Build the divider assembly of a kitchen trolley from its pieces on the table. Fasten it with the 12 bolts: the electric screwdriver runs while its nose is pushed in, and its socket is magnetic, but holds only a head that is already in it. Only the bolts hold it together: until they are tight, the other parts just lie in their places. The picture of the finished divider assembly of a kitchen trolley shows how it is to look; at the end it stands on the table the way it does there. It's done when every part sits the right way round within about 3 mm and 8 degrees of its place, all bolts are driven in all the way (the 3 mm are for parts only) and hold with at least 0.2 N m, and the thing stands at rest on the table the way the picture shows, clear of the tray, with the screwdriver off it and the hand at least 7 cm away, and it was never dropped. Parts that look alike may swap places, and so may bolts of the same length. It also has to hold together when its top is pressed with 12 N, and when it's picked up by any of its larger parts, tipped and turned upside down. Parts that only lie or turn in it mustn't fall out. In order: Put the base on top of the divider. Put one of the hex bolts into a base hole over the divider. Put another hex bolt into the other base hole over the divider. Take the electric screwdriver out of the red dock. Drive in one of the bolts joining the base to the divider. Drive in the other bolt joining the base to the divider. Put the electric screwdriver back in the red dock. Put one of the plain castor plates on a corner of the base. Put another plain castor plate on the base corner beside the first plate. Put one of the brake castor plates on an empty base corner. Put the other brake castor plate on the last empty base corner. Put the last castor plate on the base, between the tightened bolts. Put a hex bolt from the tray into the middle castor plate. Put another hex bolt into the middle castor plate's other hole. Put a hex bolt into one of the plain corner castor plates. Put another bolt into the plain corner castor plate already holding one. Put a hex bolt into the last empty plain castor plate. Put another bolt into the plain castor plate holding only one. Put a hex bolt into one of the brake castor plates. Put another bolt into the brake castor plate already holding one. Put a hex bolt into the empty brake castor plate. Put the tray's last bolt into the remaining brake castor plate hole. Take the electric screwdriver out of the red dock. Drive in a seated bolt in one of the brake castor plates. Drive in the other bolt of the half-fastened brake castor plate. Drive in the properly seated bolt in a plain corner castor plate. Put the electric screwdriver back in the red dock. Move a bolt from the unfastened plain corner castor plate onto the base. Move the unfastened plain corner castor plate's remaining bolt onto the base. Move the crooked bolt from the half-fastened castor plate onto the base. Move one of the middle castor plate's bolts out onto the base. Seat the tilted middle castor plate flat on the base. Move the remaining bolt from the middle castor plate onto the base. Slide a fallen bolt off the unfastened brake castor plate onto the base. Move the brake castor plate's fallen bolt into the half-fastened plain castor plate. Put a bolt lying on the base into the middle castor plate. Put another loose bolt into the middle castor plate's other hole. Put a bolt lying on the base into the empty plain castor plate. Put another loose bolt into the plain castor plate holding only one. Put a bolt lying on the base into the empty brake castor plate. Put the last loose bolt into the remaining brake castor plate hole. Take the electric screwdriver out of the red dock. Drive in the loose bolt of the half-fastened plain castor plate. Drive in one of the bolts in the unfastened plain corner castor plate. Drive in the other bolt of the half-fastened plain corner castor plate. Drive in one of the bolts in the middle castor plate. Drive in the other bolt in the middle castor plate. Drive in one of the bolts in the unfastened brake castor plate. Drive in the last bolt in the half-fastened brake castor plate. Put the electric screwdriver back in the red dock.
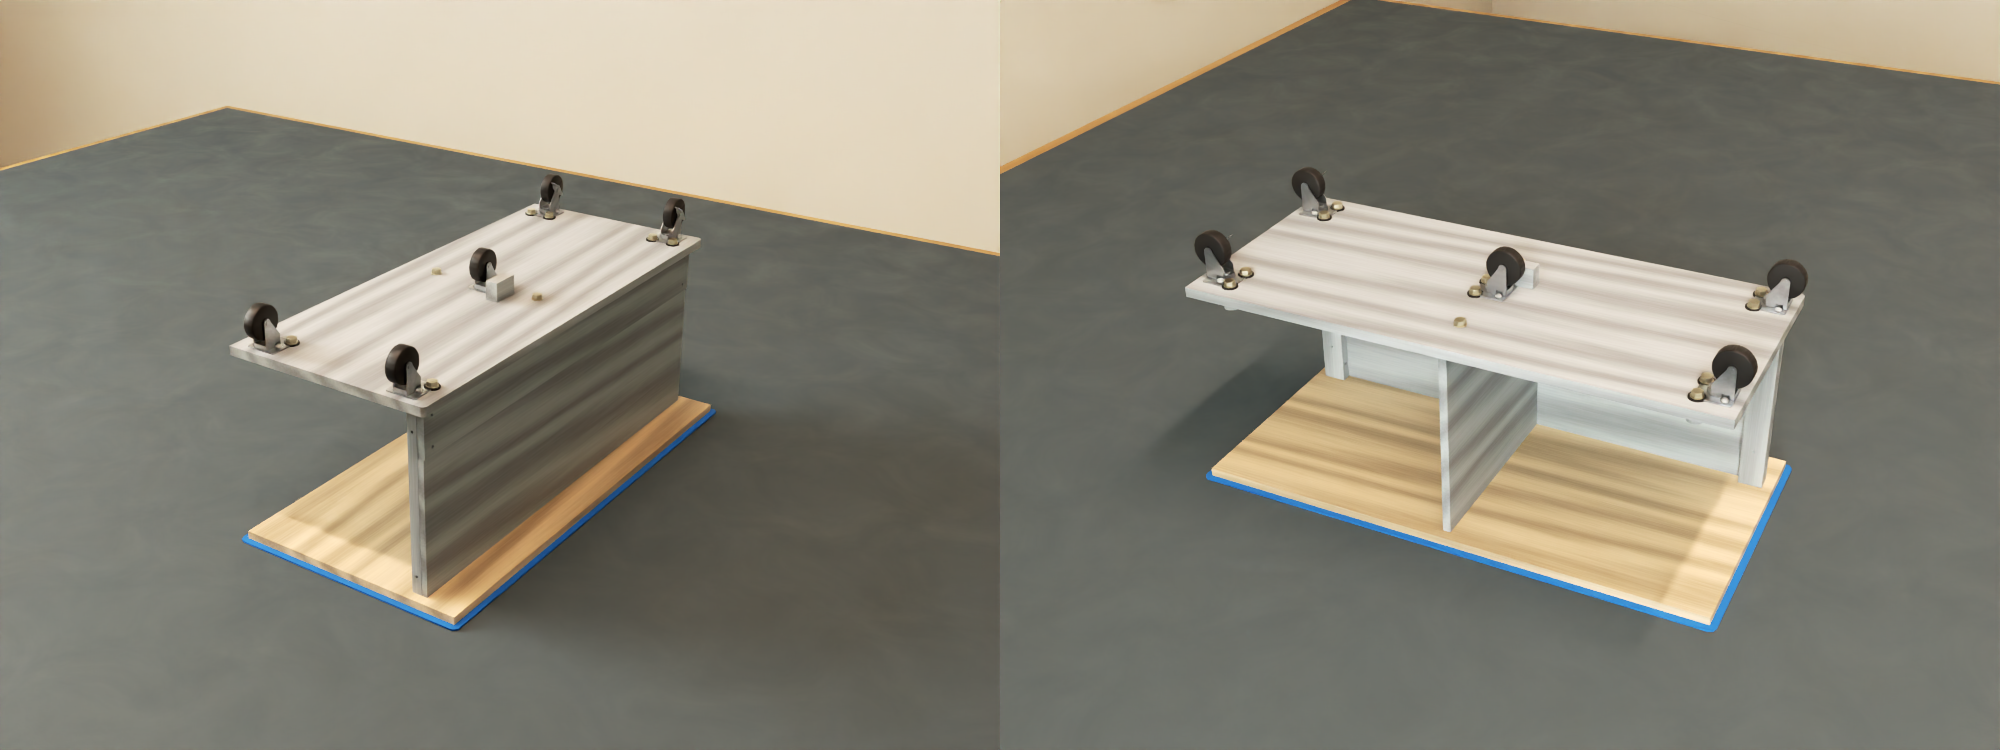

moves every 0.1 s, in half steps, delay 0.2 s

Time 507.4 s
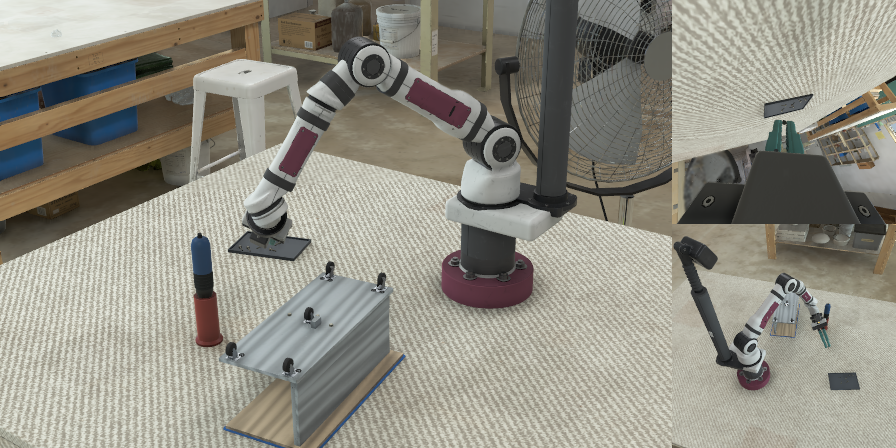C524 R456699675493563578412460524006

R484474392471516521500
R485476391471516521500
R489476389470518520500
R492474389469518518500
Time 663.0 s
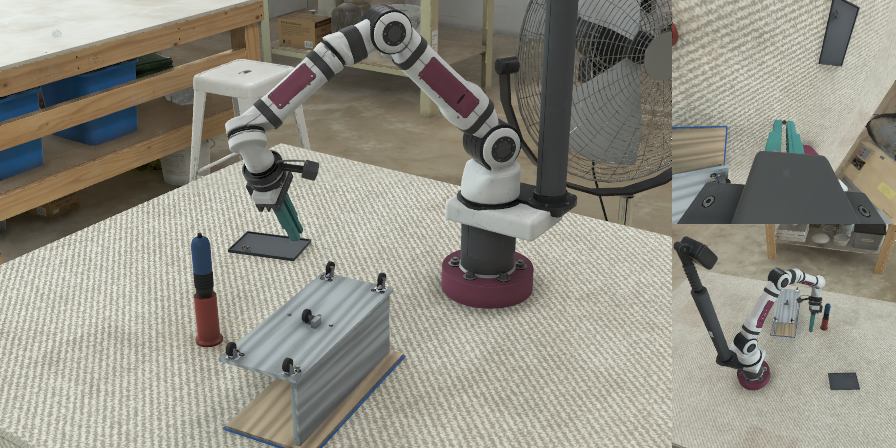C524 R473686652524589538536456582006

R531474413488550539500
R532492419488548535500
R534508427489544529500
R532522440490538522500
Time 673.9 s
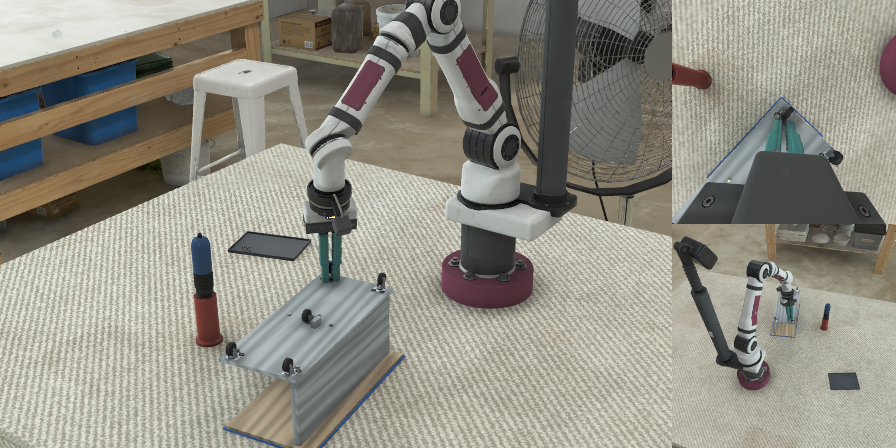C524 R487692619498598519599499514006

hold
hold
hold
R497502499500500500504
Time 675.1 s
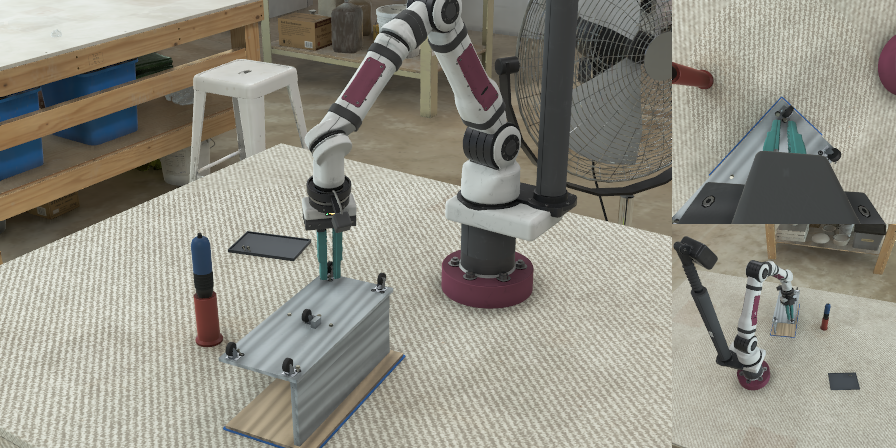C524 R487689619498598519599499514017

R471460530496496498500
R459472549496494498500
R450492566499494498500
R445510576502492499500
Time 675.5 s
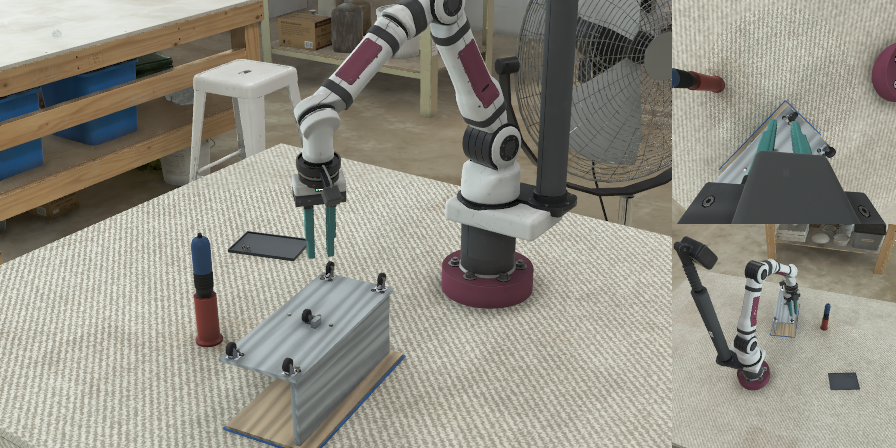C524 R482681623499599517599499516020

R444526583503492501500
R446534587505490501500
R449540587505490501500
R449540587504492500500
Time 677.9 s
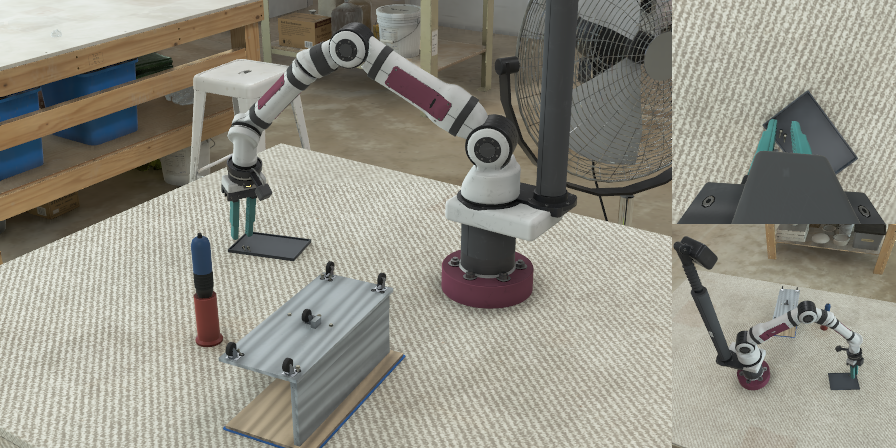C524 R440717721488597523589500545020

hold
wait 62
R500502500500504500500
R501506497500510500494
R501510495502514499500
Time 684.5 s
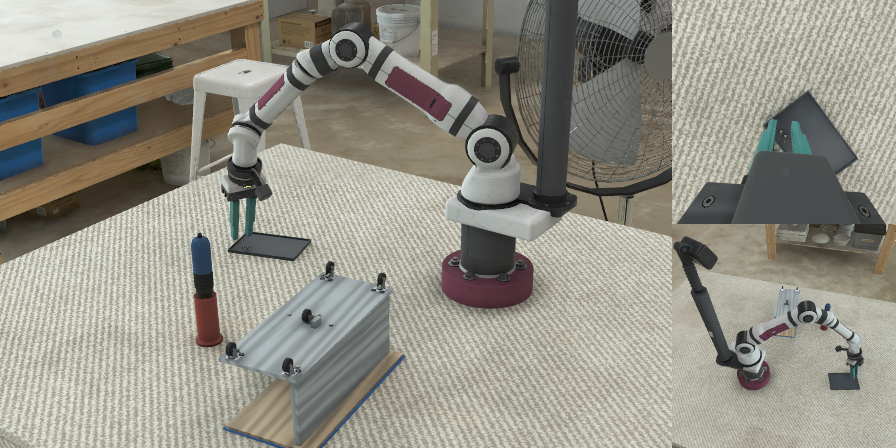C524 R440717721488597523589500545020

R501514495502514499500
R501516495500512500494
R501516495500508500500
R500514496500504500500
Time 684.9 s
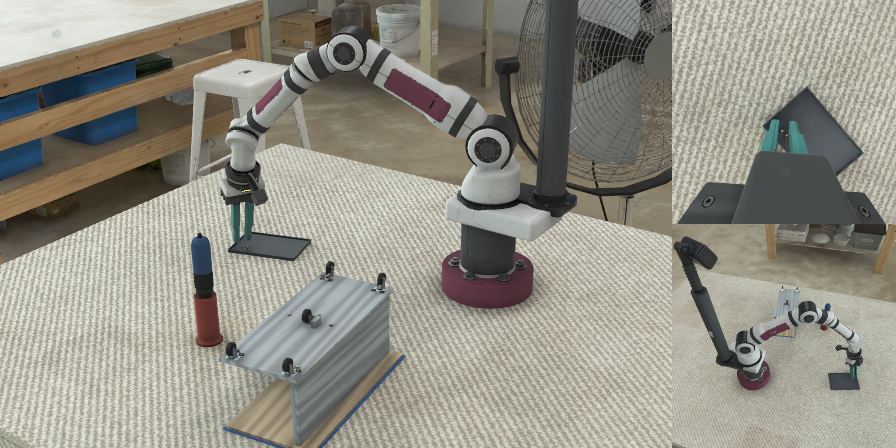C524 R440719720491596525593500537014

R498510497
R499506498
hold
hold
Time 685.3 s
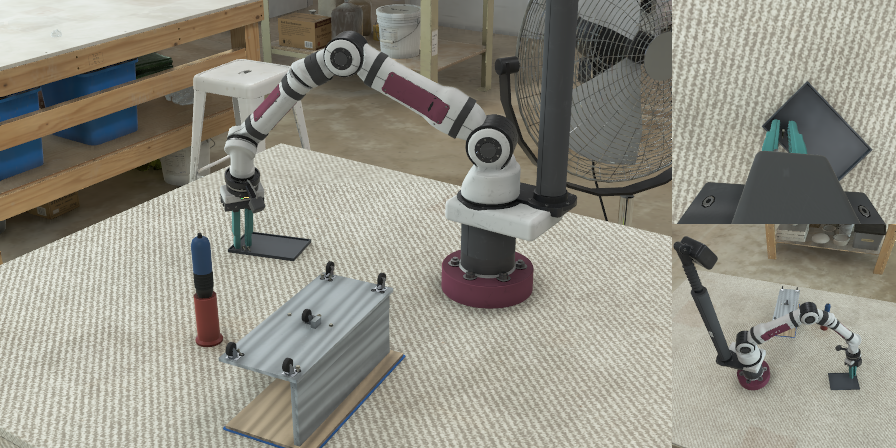C524 R440722719492596525594500533012

R500500500500500500496
hold
hold
R500500500500500500497
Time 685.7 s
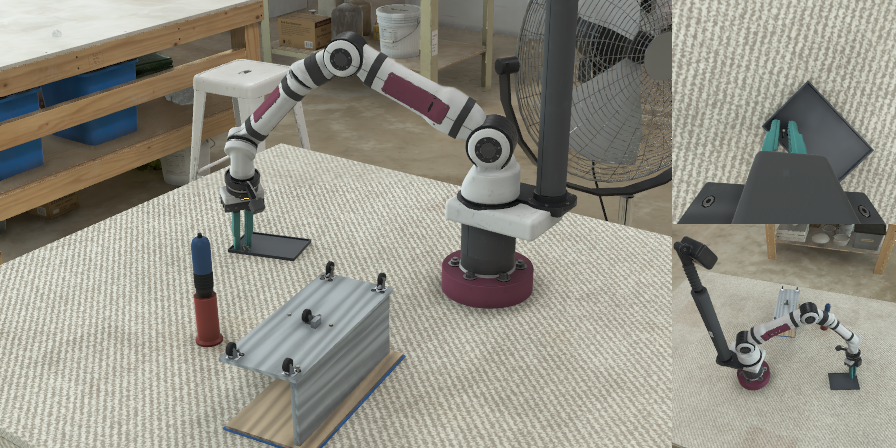C524 R440722719492596525594500533009

hold
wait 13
R500498500
R501494502
R501488502500502500500
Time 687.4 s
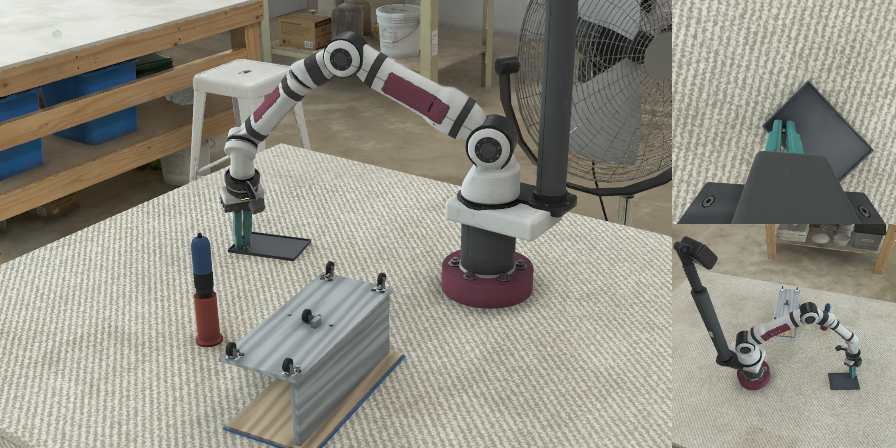C524 R440722719492596525594500533006

R504484500500508500500
R512486497500524500500
R522492494500542500500
R533496493500560500500
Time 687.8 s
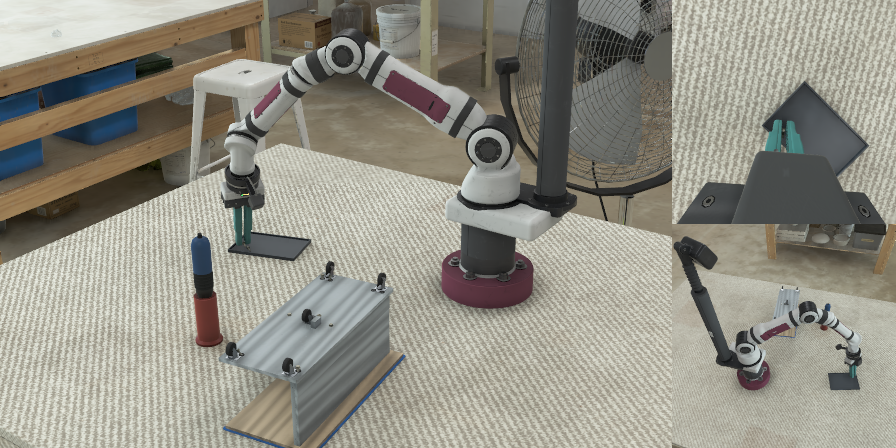C524 R441720719493596525596500529006

R539498491500572500500
R541500490500576500500
R537502492499568498500
R527508494499550498500
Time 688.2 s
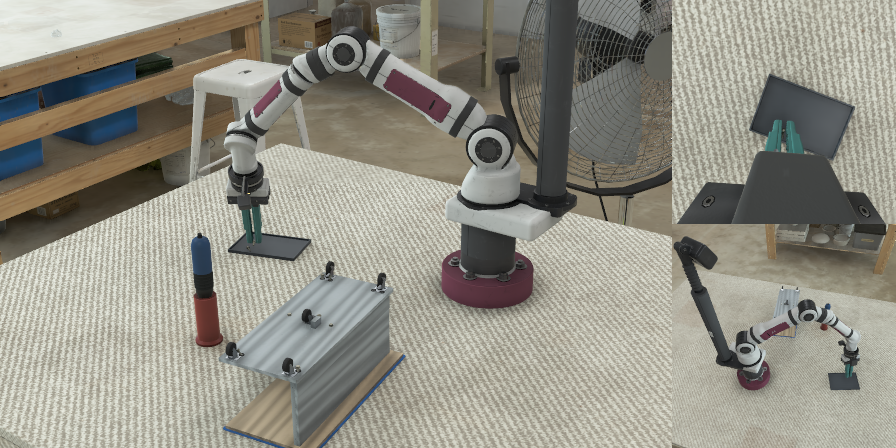C524 R448719718504597526599501484006

R516510495500532500500
R508512498
R503512501499504498500
R500510500
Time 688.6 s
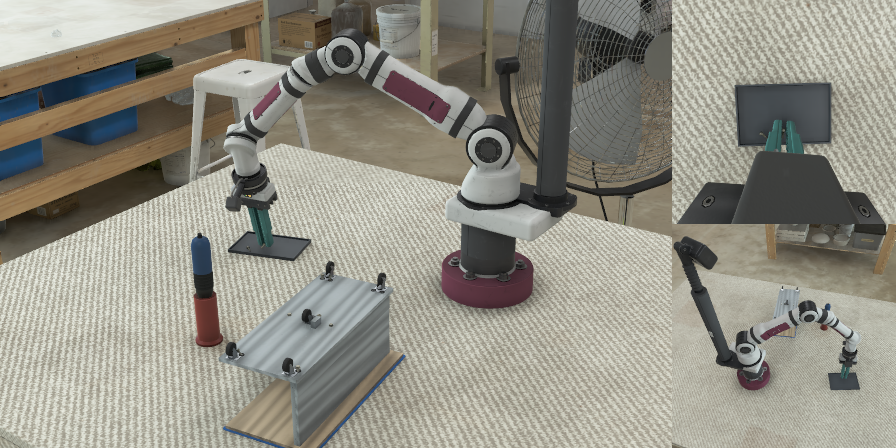C524 R454720717512597523588500452006

R500508500
hold
hold
hold
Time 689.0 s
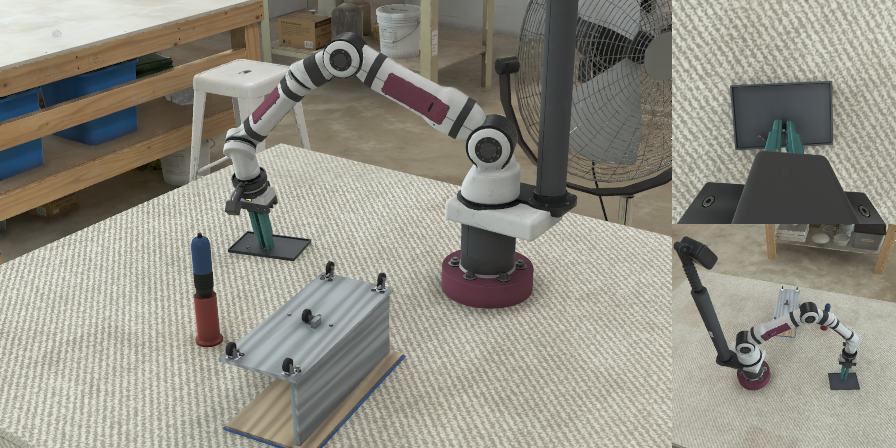C524 R454722717513597522588499452006

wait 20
R500500500501500502507
hold
hold
hold
hold
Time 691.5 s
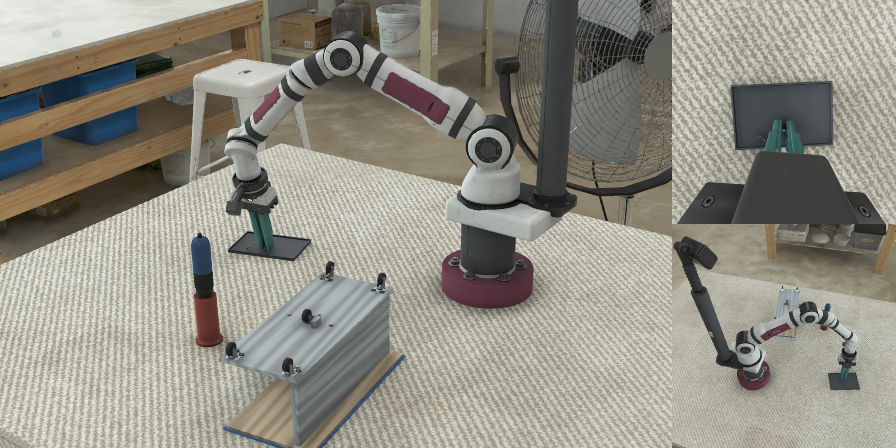C524 R454722717512597523588500452012

R500498500
R500496500
R500492500499500498500
R500486500497500499507
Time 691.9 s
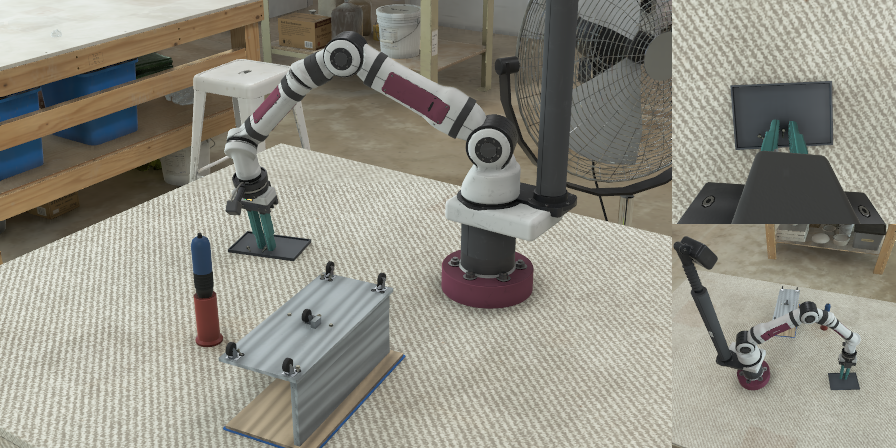C524 R454722717512597523588500452013

R502484499491500501500
R506484499480502502500
R508488498468502505500
R508492498458502508500
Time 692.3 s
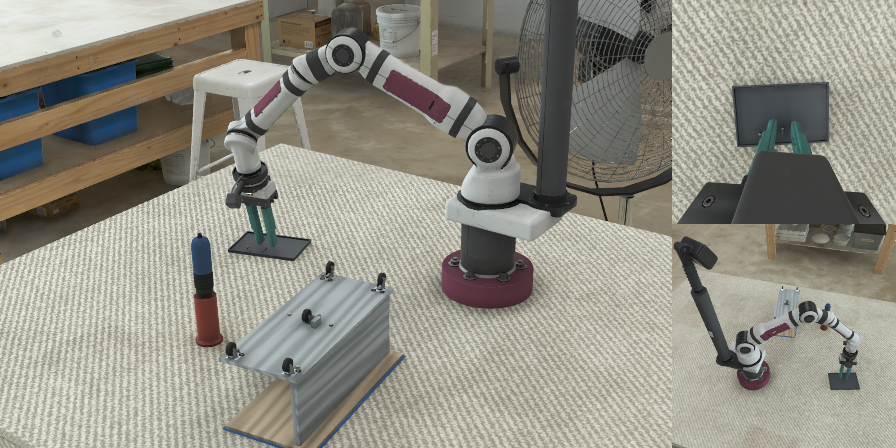C524 R454719716512598518588498452020

R507496496450502513500
R502498496444502519500
R500500496441502525500
R500500496441502530500
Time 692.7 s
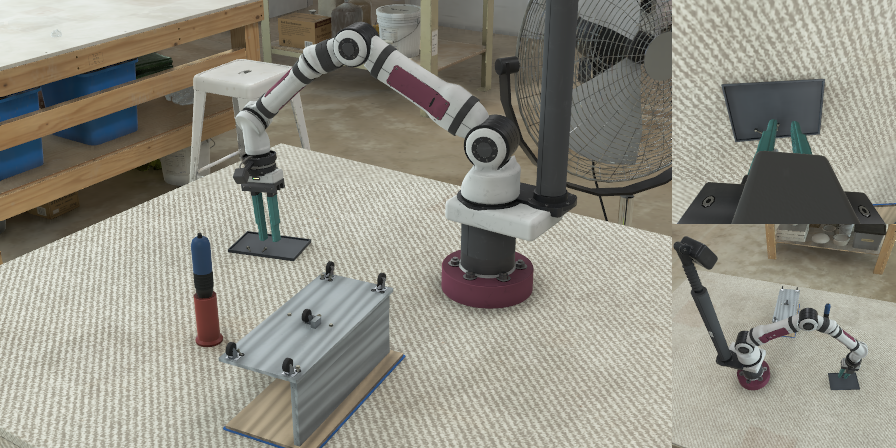C524 R456718716506599486588488453020

R498498497443504533500
R496498498444506535500
R495496499446506538500
R495496499450508541500
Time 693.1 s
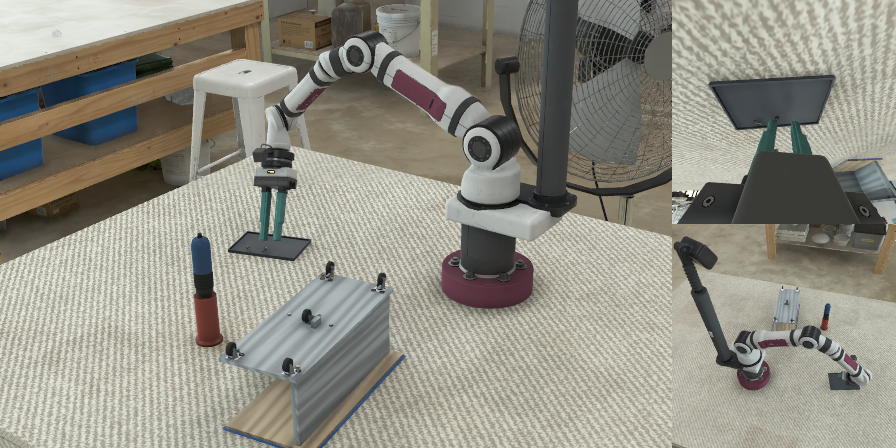C524 R455718715486584447589487457020

R496496500455508538500
R498496504462508534500
R499496505472508528500
R499498503482506517500
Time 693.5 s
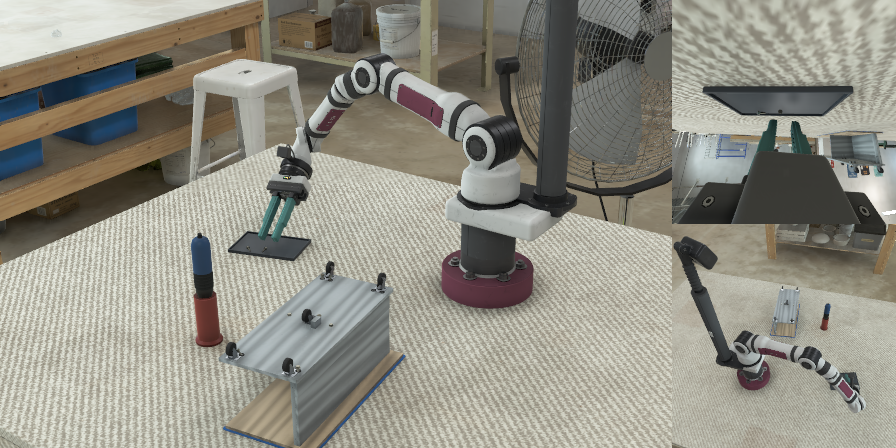C524 R454717715464553423589496455020

R498500501492504509500
hold
hold
hold
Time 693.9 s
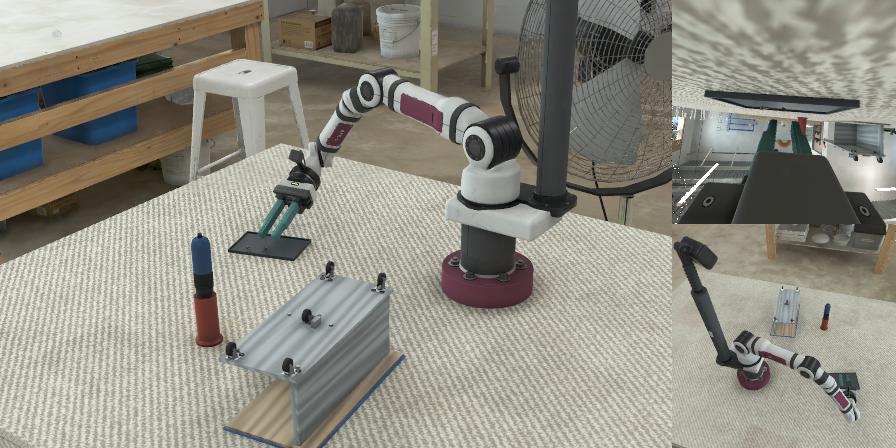C524 R454717715456540419588501452020

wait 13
R499504498
R498508497499498498494
R495512496
R494516497500500500496
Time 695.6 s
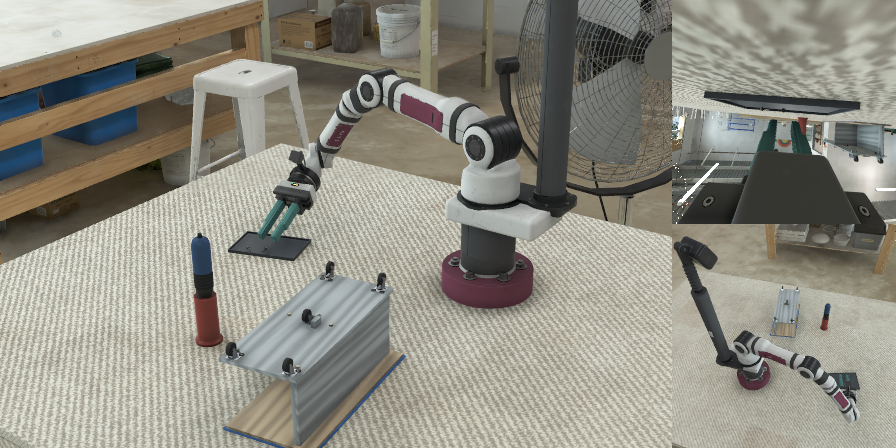C524 R454717715456540419588500452020

R494518497
R495516496
R498512497
R499506498500500500500
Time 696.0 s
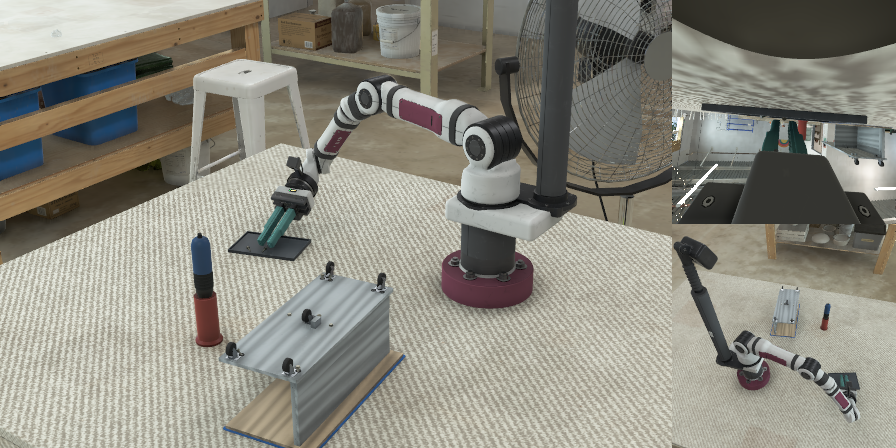C524 R452720714457540419588500453012

R500504500
R500502500
hold
R500502500500500500496
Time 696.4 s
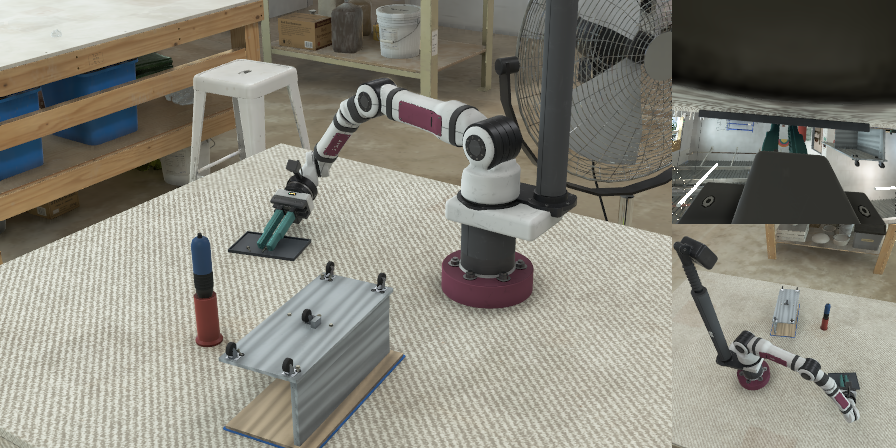C524 R452721714457539419588500453012

hold
hold
R500502500502500499497
hold
hold
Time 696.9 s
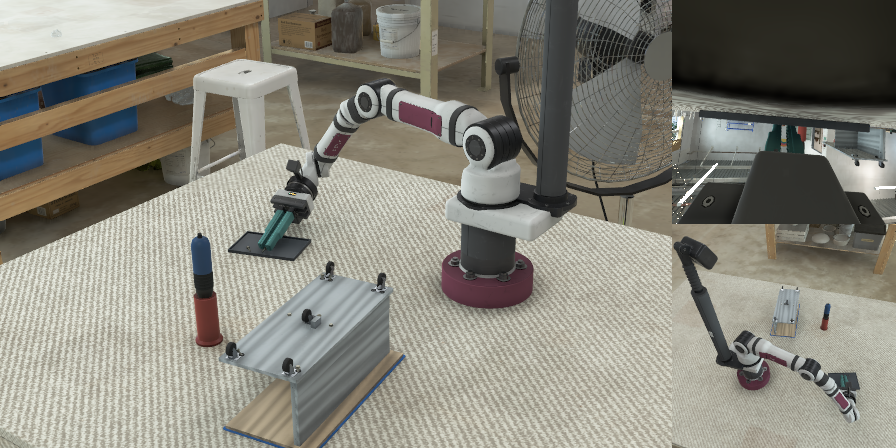C524 R452721714456539419588500453007

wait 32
R500498500
R500492500
R500482496502498499500
R499472491502498496500
R500464477503494489500
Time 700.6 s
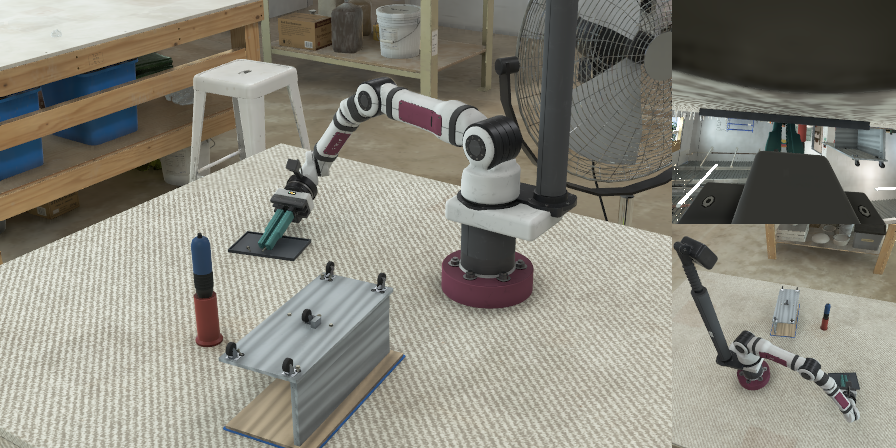C524 R452721714457540419588500453006

R501460458505490481500
R501460435512486472500
R504460419516484468500
R509460412519482466500
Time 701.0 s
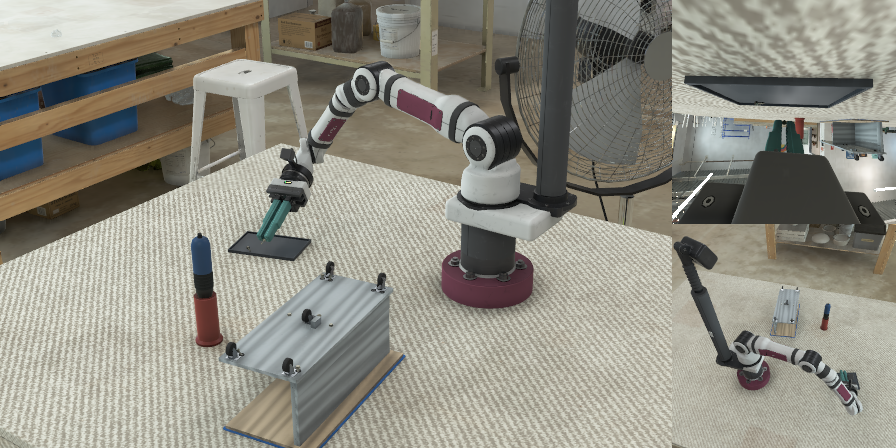C524 R452714709463545419590495456006

R514458409522484466500
R518460407525486467500
R518460407524488470500
R519460408525490472500
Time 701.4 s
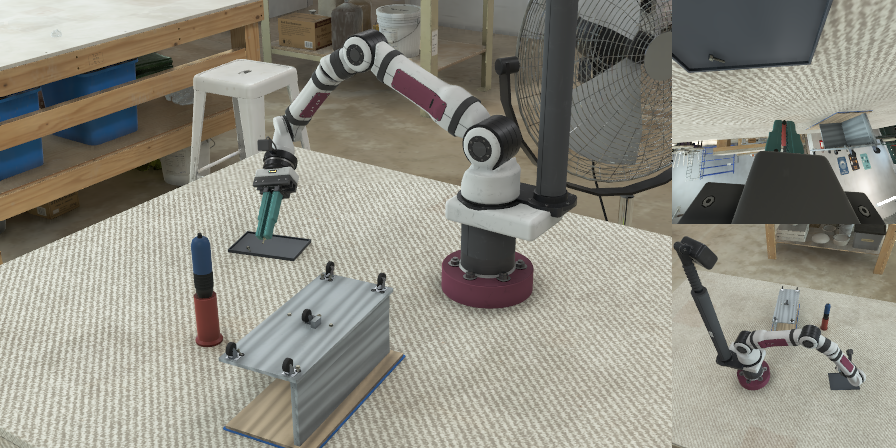C524 R454705691484564424591480464006

R523458408526492473500
R526458409527494475500
R530460409526494478500
R533462409526496481500
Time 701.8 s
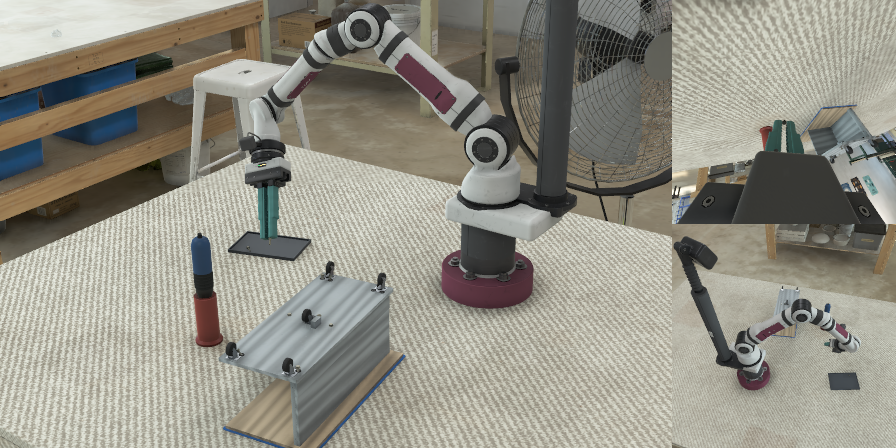C524 R459697672503579439588469464006

R537462412528498484500
R541462414527500487500
R543462415528500488500
R546464416529500490500
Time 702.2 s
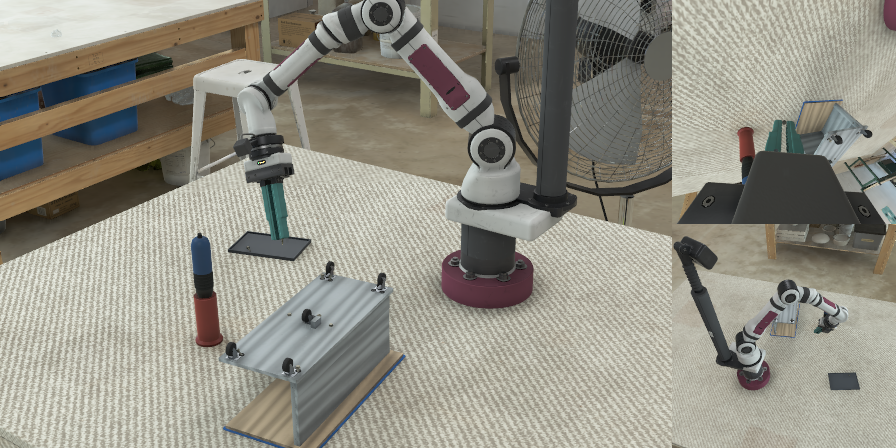C524 R466689653515589457585466459006

R550466418528502493500
R555472420528504496500
R558478420527504498500
R562488423528504500500
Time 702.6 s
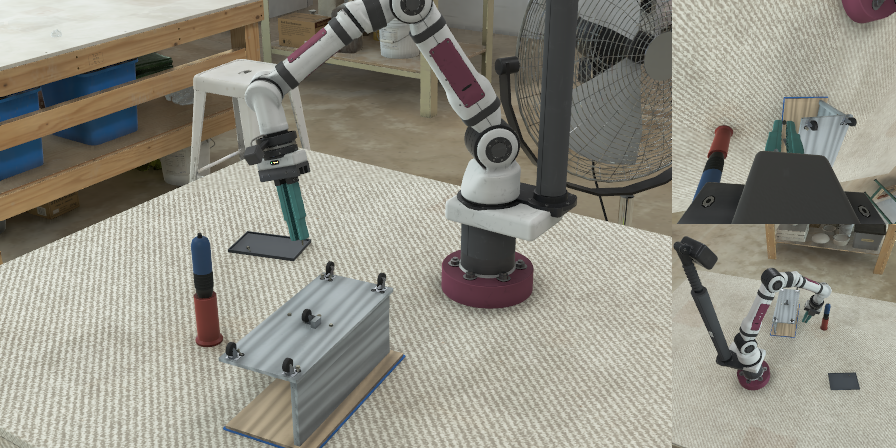C524 R476681636519595477582471451006

R564496424529504502500
R565504428528506505500
R564514435526506506500
R557526451522504506500
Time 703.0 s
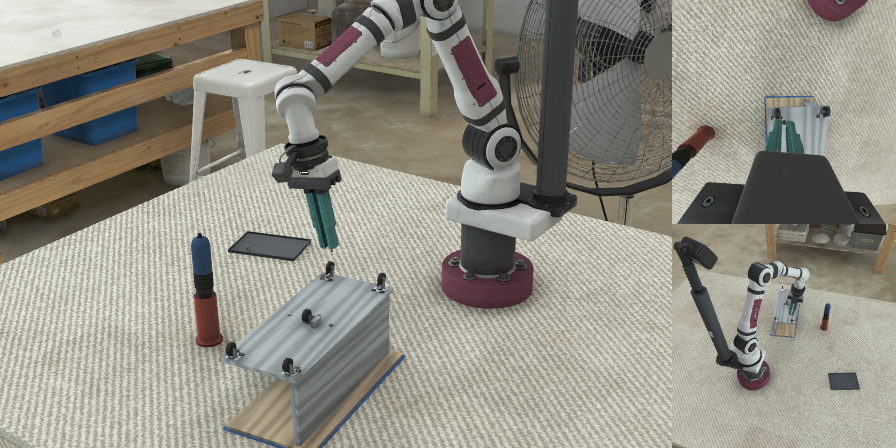C524 R489678620517598498581484444006

R546532464517502506500
R532534479509502504500
R518532492504502502500
R509524499
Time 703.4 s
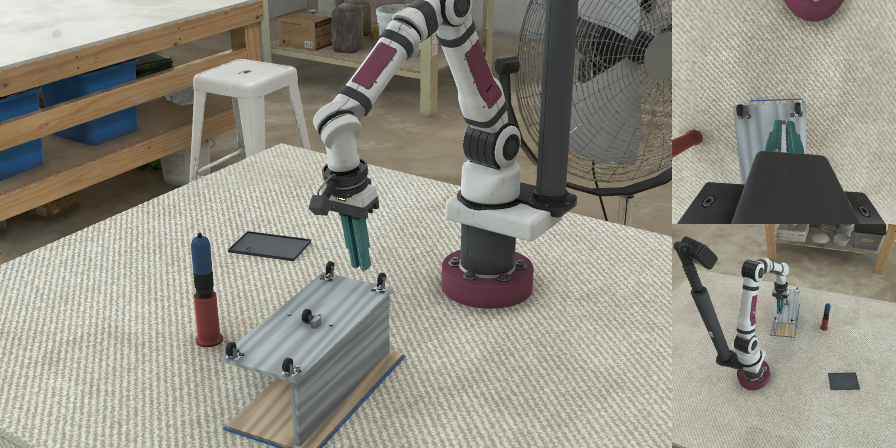C524 R501683610512598514580499440006

R504516500
hold
R500502500
hold
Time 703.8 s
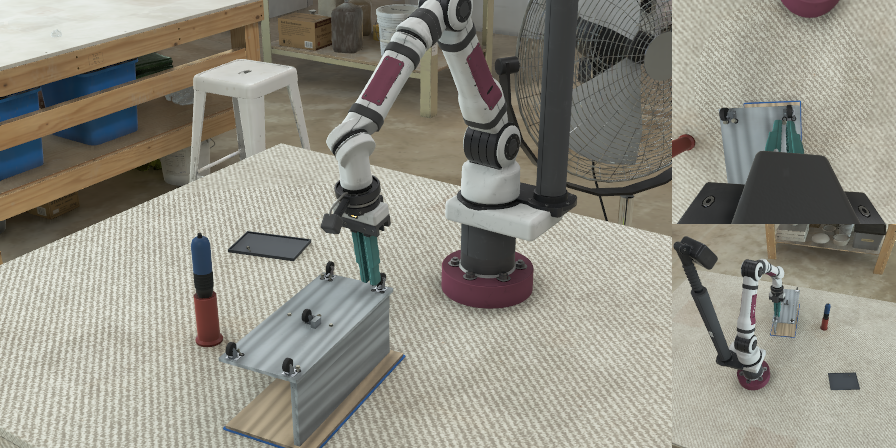C524 R504688609511598516579501439006

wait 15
R501502502
R501504502
R501506502
R501506502
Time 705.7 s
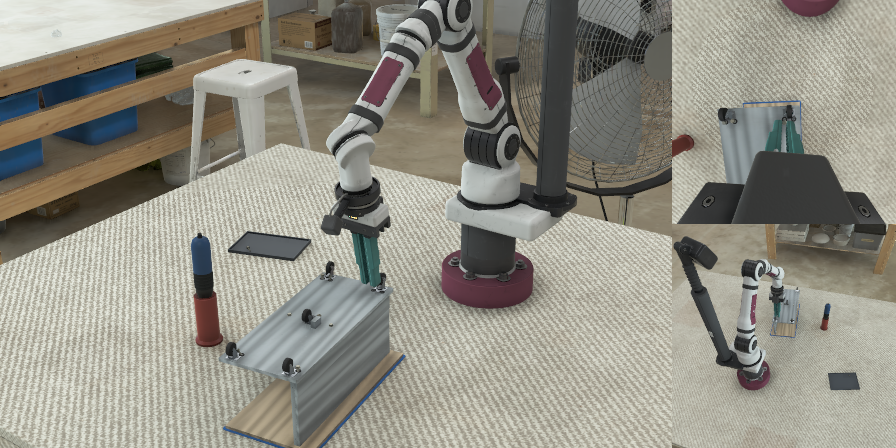C524 R504689609511598516580501439006

R500506500
R499506498
R500506500
hold
